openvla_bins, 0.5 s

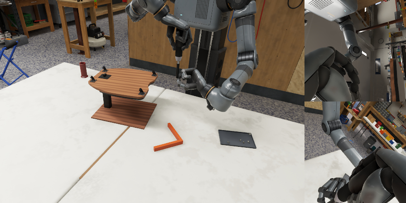R 110 -225 868, 10 84 53, 99 -4 -12, 19, tips 12 28 123, 25 65 124, 6 62 124, -14 43 57. L 107 -101 949, -98 -5 20, -13 92 -38, 0, tips 18 -40 108, 24 -51 109, 6 -44 67, -13 -42 59. Base. Camera 1406, 2 -84 -54

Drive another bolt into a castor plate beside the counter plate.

128 130 128 128 128 128 11 128 128 128 128 127 127 128 128 128 128 128 128 128 128 129 128 128 128 0 128 128 128 128 128 128 128 128 128 128 128 128 128 128 128
